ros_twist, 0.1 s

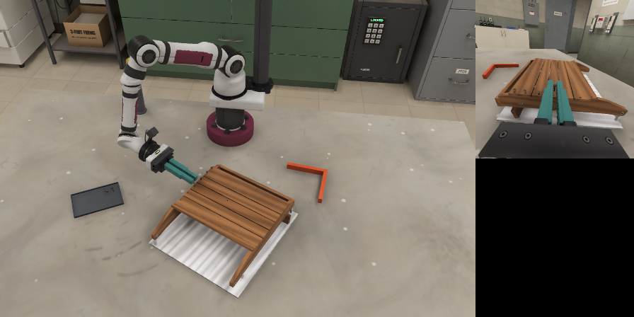R 352 -61 111, 44 89 -15, 90 -44 0, 6. Camera 1177 185 997, -72 -10 -69, -13 99 0

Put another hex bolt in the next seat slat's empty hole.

twist: {linear: {x: 0.000, y: 0.000, z: 0.000}, angular: {x: 0.00, y: 0.00, z: 0.00}}
gripper: {position: 0.000}
